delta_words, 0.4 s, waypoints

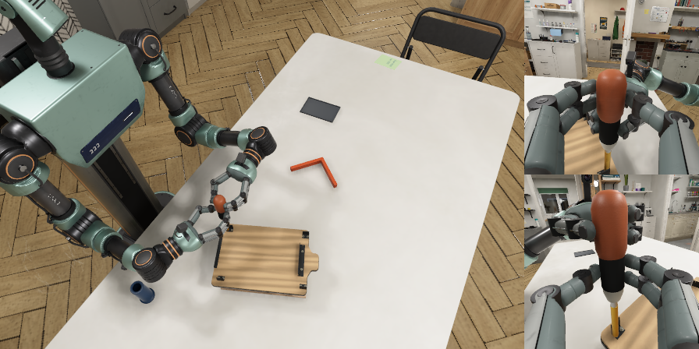R -164 879 460, 76 0 65, 65 1 -76, 22, tips 0 -19 145, 12 20 146, -12 20 146. L -157 831 468, -50 4 -87, -87 -1 50, 27, tips 0 22 145, 12 -23 146, -12 -23 146. Base. Camera 1088, -4 83 56, 100 5 0

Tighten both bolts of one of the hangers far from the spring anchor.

R down 6 tipaway 0 close 15t500531484i500473488m500473488 L down 6 tipaway 0 close 15t500467483i500526490m500527489 B500500500
